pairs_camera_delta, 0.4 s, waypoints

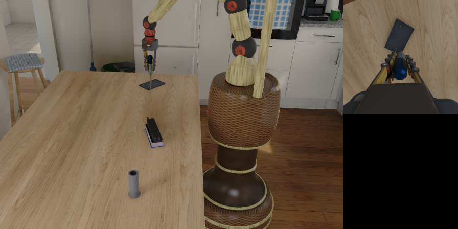R -132 -295 2131, -2 84 54, 96 17 -23, 29. Base. Camera 944, 1 -87 -49

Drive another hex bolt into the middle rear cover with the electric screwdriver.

position x=+7 y=-11 z=+12 rotation rx=-6.7 ry=+1.8 rz=+3.4 grip=-14 | base forward=+0 left=+0 turn_left=+0.0
